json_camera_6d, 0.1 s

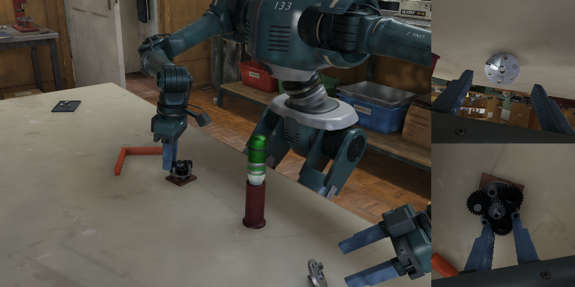R -112 46 1046, -9 91 41, -23 38 -89, 25. L 214 189 679, -82 47 34, -15 39 -91, 76. Base. Camera 499, 0 -92 -40
{"right": {"position": [-0.112, 0.046, 1.046], "rotation": [0.970, 0.171, -0.175, -0.229, 0.385, -0.894], "gripper": 0.025}, "left": {"position": [0.214, 0.189, 0.679], "rotation": [0.555, 0.792, 0.254, -0.149, 0.395, -0.907], "gripper": 0.076}, "base": [0.000, 0.000, 0.000]}

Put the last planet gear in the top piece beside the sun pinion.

{"right": {"position": [-0.112, 0.048, 1.048], "rotation": [0.973, 0.098, -0.207, -0.229, 0.386, -0.894], "gripper": 0.020}, "left": {"position": [0.214, 0.189, 0.679], "rotation": [0.555, 0.792, 0.255, -0.149, 0.396, -0.906], "gripper": 0.076}, "base": [0.000, 0.000, 0.000]}
